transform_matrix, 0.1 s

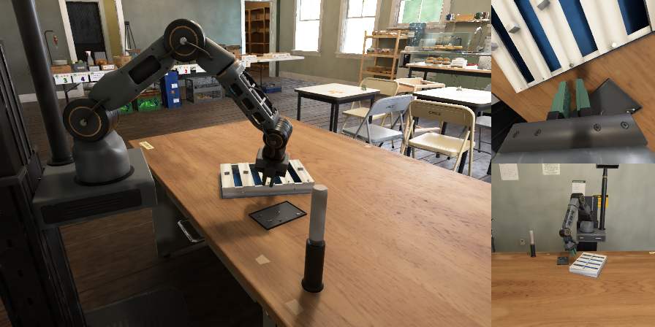R 528 -93 75, 4 37 -93, 83 -53 -17, 13. Base. Camera 103 -921 514, 36 85 -38, 92 -39 -2
matrix: 0.554 0.832 0.042 0.528 0.763 -0.527 0.374 -0.093 0.333 -0.175 -0.927 0.075; gripper: 0.013
base: 0.000 0.000 0.000

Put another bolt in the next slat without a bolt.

matrix: 0.678 0.730 -0.084 0.516 0.724 -0.643 0.250 -0.108 0.128 -0.230 -0.965 0.083
